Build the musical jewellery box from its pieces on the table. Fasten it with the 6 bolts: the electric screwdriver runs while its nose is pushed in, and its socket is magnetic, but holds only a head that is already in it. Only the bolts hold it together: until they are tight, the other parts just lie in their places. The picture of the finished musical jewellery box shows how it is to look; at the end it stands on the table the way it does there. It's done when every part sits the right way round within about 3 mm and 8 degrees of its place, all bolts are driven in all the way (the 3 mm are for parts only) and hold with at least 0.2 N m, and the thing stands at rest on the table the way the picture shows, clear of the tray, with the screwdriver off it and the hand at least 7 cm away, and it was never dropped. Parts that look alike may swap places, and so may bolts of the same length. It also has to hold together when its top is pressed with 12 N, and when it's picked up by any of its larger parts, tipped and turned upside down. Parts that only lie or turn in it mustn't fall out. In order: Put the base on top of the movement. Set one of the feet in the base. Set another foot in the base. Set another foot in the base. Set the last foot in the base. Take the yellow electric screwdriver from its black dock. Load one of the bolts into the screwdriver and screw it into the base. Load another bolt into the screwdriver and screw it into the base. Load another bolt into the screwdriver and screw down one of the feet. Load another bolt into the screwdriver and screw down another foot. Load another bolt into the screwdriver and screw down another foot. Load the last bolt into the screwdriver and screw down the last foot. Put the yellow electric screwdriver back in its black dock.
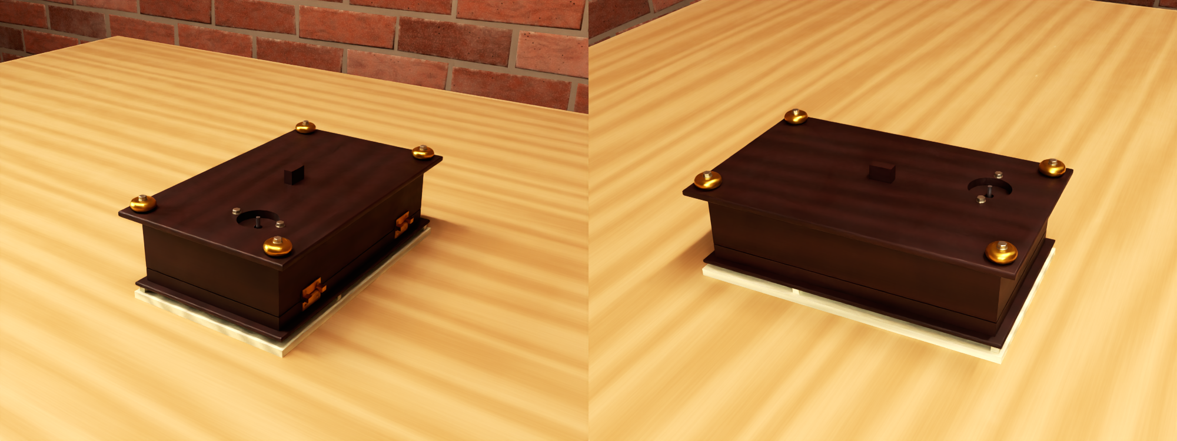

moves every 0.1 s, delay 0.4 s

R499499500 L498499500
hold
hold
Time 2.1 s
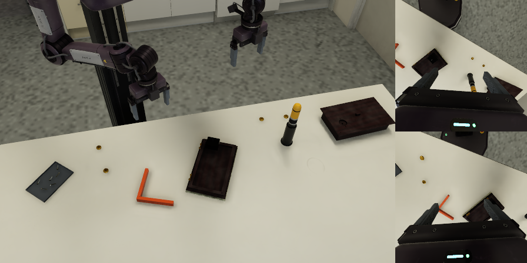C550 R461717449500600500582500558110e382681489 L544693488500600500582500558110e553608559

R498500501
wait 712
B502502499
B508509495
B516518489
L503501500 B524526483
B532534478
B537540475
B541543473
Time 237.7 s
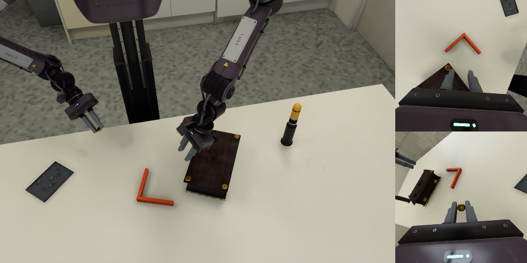C550 R413742451561556444423558474019e321650473 L488730417450586488447481582032e553626480

R542491495520507473500 L491494543498498529505
R543494496521506473500 L490496540498498526500
R543495497522504473500e524523493 L487498536498499522500
R543496497523503475500 L483501525499500515500
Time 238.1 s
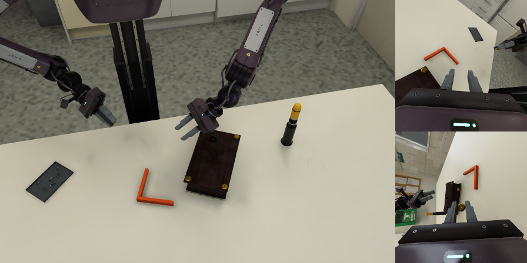C550 R430733449575541448455589504019e325654471 L485725435420557482456463582032e563631500

R543496497522502477500 L481504513500500508497
R541495500517500482500 L482505504
R537494503510500489500 L483504500
R527494504505500495500 L487503499
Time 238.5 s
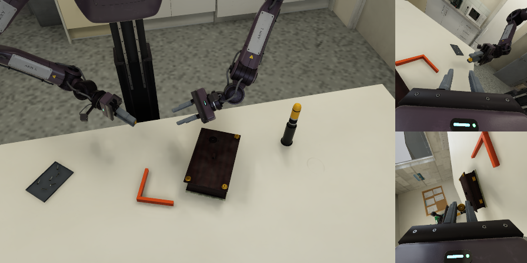C550 R450731447585524453494593537019e335665468 L479724449406528479468453582037e563638508

R517495504 L490502500
R508497503 L494501500
R502499502
hold
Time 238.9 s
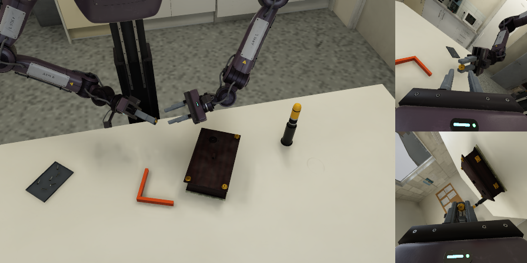C550 R467728447589516457511584554019e345673469 L472726449406525479469452582034e561642506

hold
hold
hold
hold
hold
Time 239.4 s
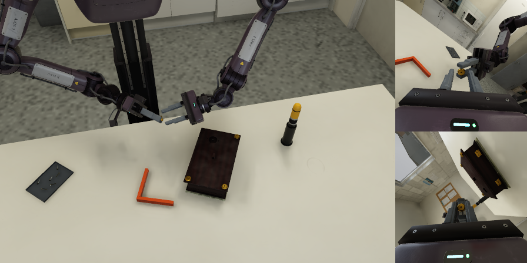C550 R469728448589516457511584554019e347674469 L471727449406526479469452582034e560643505

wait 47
L497500501
L494501501
L493501500
L494501500
L496500500
hold
R499499501
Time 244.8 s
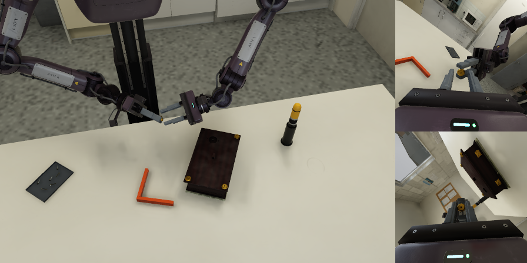C550 R469728448589516457511584554019e347674469 L469727449406526479469452582034e560644504

L499500501500500500466
hold
hold
L499499501
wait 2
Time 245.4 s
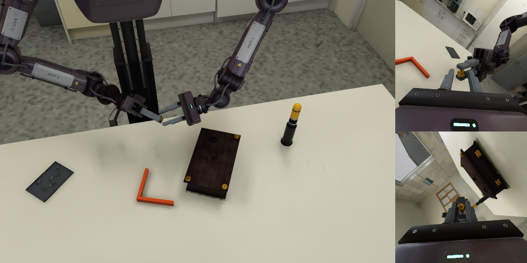C550 R469728448589516457511584554019e346674469 L468727449406526479469452582034e559644504

hold
hold
hold
hold
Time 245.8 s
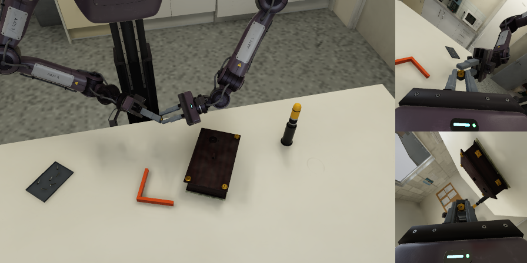C550 R469728448589516457511584554019e346674469 L468727449406526479469451582019e559644504

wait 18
R499500501500500500514
R499500501500500500513
hold
R499499501
hold
R495498503e498498496 L504498502
R488497506 L511497504
R480498506503500506500 L521497507502500492500
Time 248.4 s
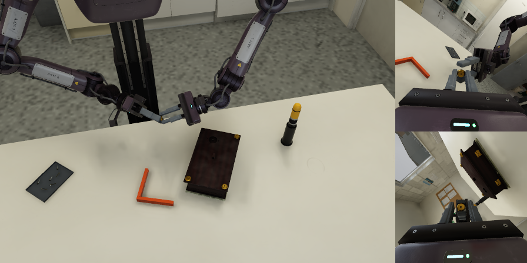C550 R469728448589516457511584554033e346674469 L468727449406526479469452582019e559644504

R473500506507500514500 L530499510504500482500
R471501501511500522500 L535502511506501474500
R471503495514500528500 L537506512508501469500
R473504490514499529500 L536509511508501468500
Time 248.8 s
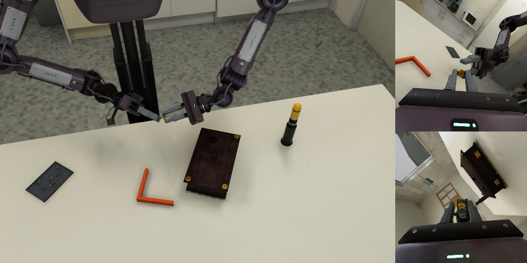C550 R464727449588521457508583556032e342671468 L474727450407530479466452581019e562640507

R477503489514499527500e494470476 L533512511508501469500
R478502489513500525500e505471467 L531516510507501470500
R478501490511500524500e515473463 L527522508507500471500e497498479
R479501494511500523500e525478461 L523526507507500471500
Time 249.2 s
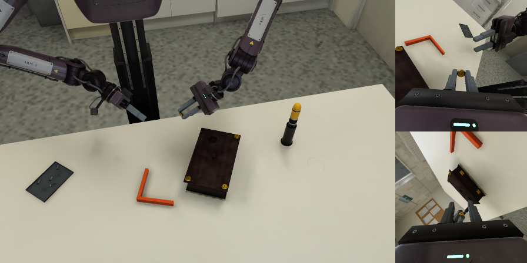C550 R452729448573559465478568570032e332657463 L490729455429569485448463577019e566628514

R482501504511500523500 L519531506507500469500
R485500514512500524500e546498465 L515534506507500468500
R489500523513500526500e566495460 L509531503504500477500
R491500527513501527500e578491462 L503527501502500488500
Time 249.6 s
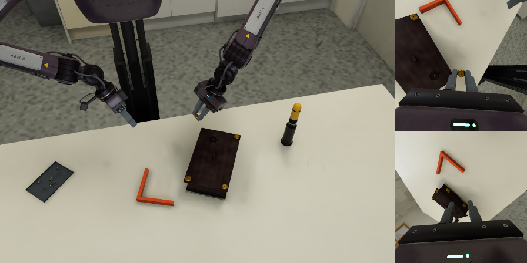C550 R443729444546586479457543580032e337645448 L502738459465594494435480574019e565626507

R494498524509501521500e564489474 L501522502501500495500
R498497519505501512500e541489486 L500514502
R499498513502500506500 L499506502
hold
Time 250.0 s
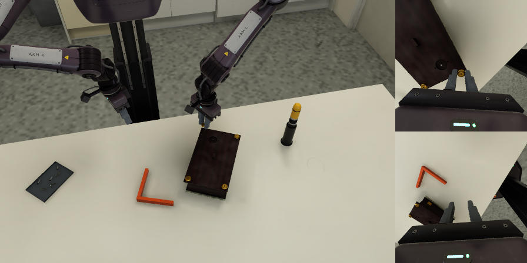C550 R437730452511599496447509585032e362643433 L507752460499600502432498573019e557634488

hold
hold
hold
hold
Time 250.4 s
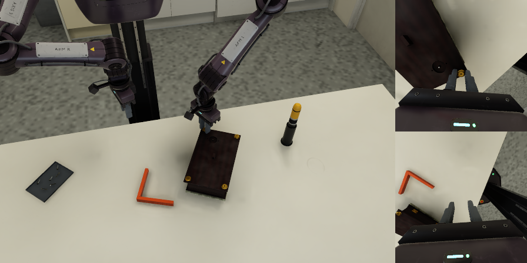C550 R437729458500600500447500585032e373640429 L508756460500600502432498573019e556636487

hold
hold
hold
hold
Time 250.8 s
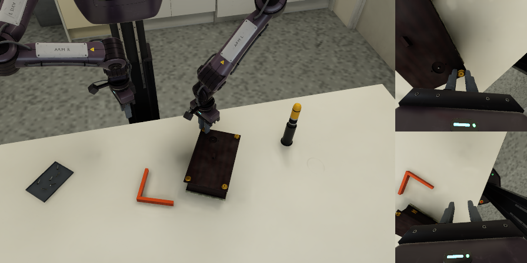C550 R437729457500600500447500585032e373640429 L507756460500600502432498573019e555636487

hold
hold
hold
hold
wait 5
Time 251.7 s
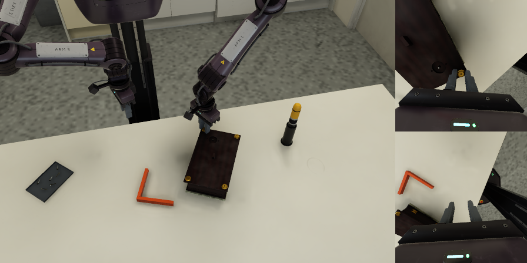C550 R437729458500600500447500585032e373640429 L507756460500600502432498573019e556636487

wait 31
L498500500
L498501500
L499501501
L499501501
hold
hold
hold
hold
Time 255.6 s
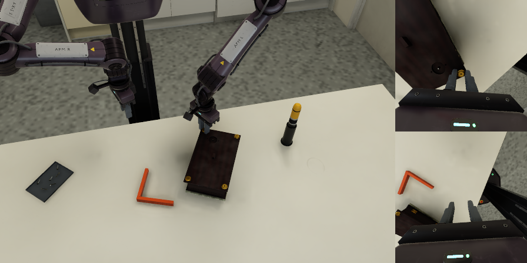C550 R437729458500600500447500585032e373640429 L507757460500600502432498573019e555637487

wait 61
L499501501500500500514
L499501501500500500510
hold
hold
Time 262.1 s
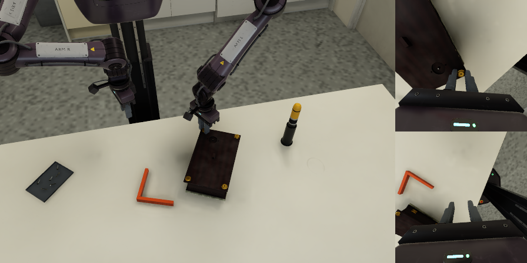C550 R437729458500600500447500585032e373640429 L507757460500600502432498573019e555637487

R498500500 L500498501
R492500497e493490498 L499491501
R485501492500500500503e487482497 L499482501
R476502486500501499500 L501470500500498500500
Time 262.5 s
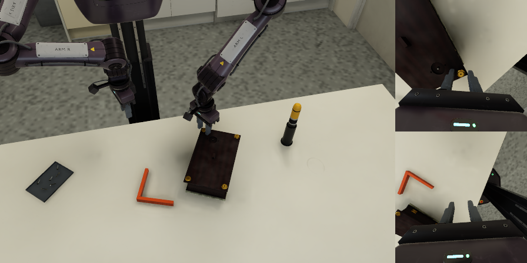C550 R437729458500600500447500585032e373640429 L507757460500600502432498573029e555637487

R467503480500502499493 L504461500500495500505
R461504476500502500500 L508456501500491500500
R459505475500502500486e458487513 L514454502500487499509
R459505475500502500500 L524457502500485499500
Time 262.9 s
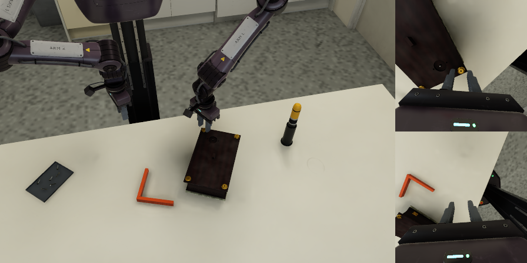C550 R431730453500600500448500585032e366635429 L508749460500600502431498572029e557633489

R459505475500502500482 L532461502500484500508
R459506474500503500500 L538467502500484500500
R459507474500503500495 L542473502500484499504
R460509474500502500500 L545479502500484499500
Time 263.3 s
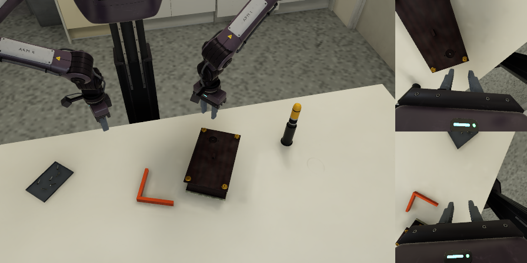C550 R413732442500600501450500587023e347630435 L514730460500600501419499559038e564623500

R460511474500502500500 L547483501500484500504
R461515475500503500500e488496511 L549488501500484500500
R462519476499503500500 L550491501500484499500
R464523478499502500500 L550493501500484499500
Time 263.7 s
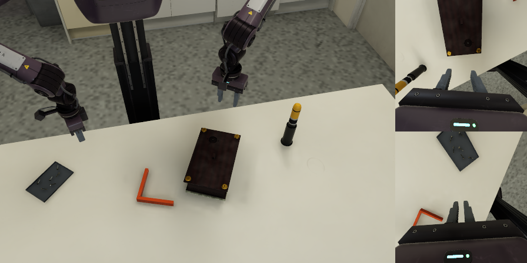C550 R395736430500600501454499589012e333627444 L533717461500600500407500537046e568618518

R467528481500502500503 L549494501500484500500
R473534484500503500500 L549497502500484500500
R480539487 L549500502500485499500
R487539492499501500500 L549503502499486499500
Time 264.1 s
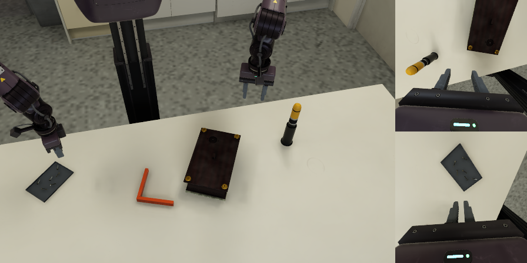C550 R378744419500600501457499590012e329627449 L555713461500600500401500513050e568617528

R493536497499501500497e517519491 L547507503499487499500
R497530500 L539513503500490499500
R499522500 L528519502500495500500
R499516500 L514525501
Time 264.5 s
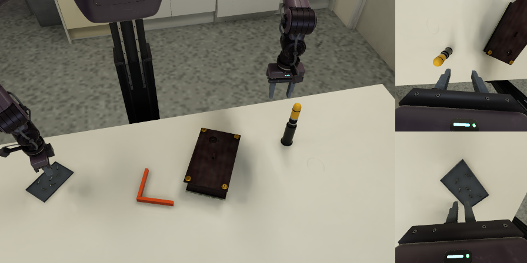C550 R369761412500600501460499592015e333635446 L577713461500600500401500489050e568617529

R500511500 L503528500e500503483
R500505501 L498527500
L498525500
L498523502
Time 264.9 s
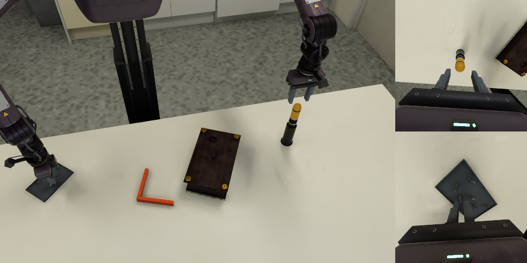C550 R368772412500600501460499592011e339641444 L591722462499600500402499479050e568619524

R499500501 L499520501
L499518501
L499516501
L499512500
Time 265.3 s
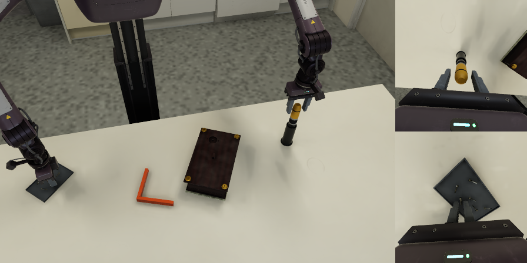C550 R369774412500600501460500592011e340642444 L591734462500600500402500480050e568621518

L499509501
L499504501
hold
hold
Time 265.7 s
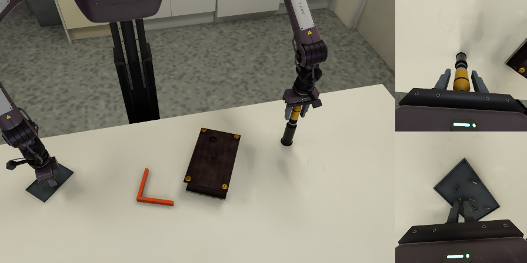C550 R369774412500600501460500592011e340642444 L591741462500600500402500480050e567624514

hold
hold
hold
hold
hold
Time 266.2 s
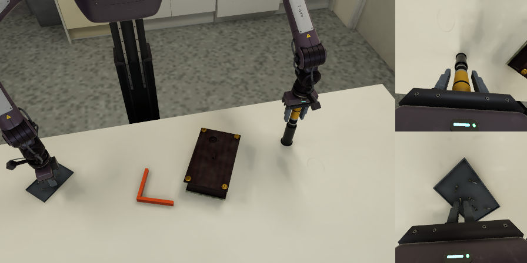C550 R369774412500600500460500592011e340642444 L591743462500600500402500480050e567624514

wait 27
L499500501500499499460
L499500501500499499460
L499499500500500500460
hold
L499499501500500500460
L499499501500500500469
hold
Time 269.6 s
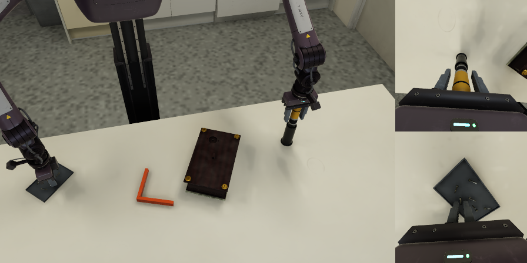C550 R369774412500600500460500592011e340642444 L591743462500600500402500479045e567624514

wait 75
R500502501
R500504501
R500504501
R500503501
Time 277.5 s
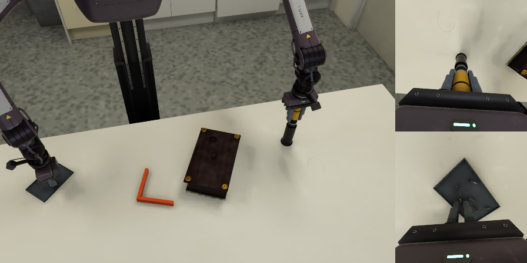C550 R369774412500600501460500592011e340642444 L591743462500600500402500479030e567624514

R500503501
R499502501
hold
hold
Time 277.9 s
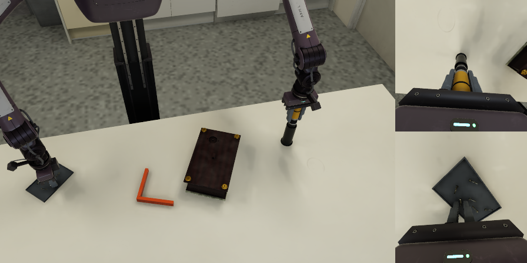C550 R369776412500600501460500592011e341643444 L591743462500600500402500479030e567624514

R499501501500500500489
hold
hold
hold
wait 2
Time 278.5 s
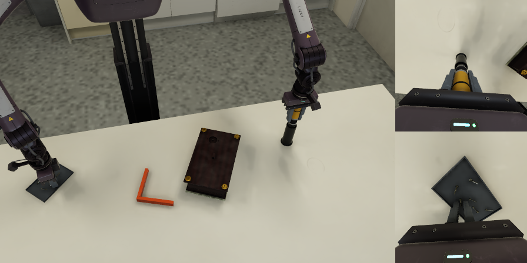C550 R369776412500600500460500592011e341644444 L591743462500600500402500479030e567624514

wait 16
R499500500 L499498501
R499497500 L499492501
R499492501 L499484501
R499486501500499500500 L499475501
R500481501500497499500 L498471501
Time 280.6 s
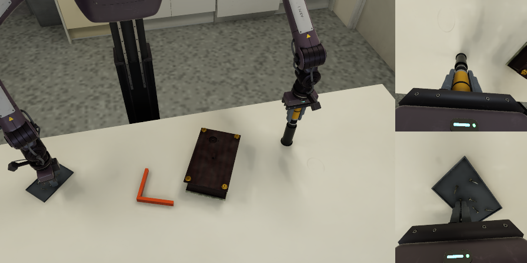C550 R369776412500600501460500592002e341644444 L591743462500600500402500479030e567624514

R502477501499491497500 L499470501
R504475501499484494500 L499470500
R505478501499480493500 L499471500
R507481501498477493500 L498471500
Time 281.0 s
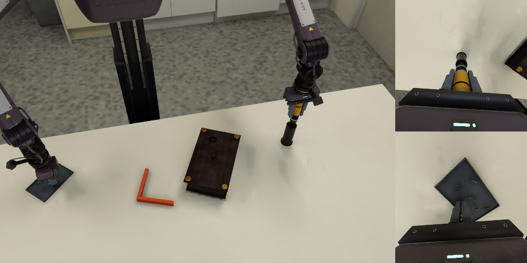C550 R369770412501600500458500591002e338640445 L591734462500600500402500479030e568621519

R509483501497476493500 L499471501
R510484502496477492500e490494507 L497470500
R512485502495477492500 L489470496500501501500
R514486502495477493500 L478471492
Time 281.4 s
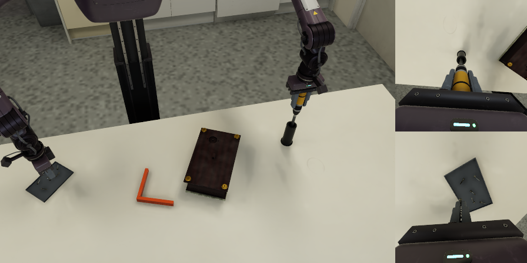C550 R372760412510600499434507575002e332633447 L591721462500600500402500479030e568618524

R515489502494477493500 L465477488500502503500e500494493
R516491502493478493500 L456484484501504505500
R516492502493478493500 L451489482501505506500
R517493502493477493500 L449492482500506507500e500497481
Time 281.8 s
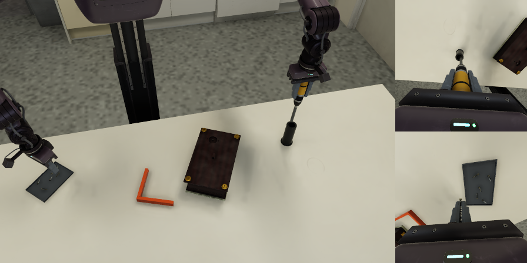C550 R378754413521598498413520545002e328629450 L586708460499600500402499480030e568617527

R518493502491478493500e499501500 L449493482500506507500
R519494503490478493500 L450495482500506507500e499497476
R518495504490478493500e497507504 L451495483500506508500
R519495502490479493500 L451495481499506508500e497495474
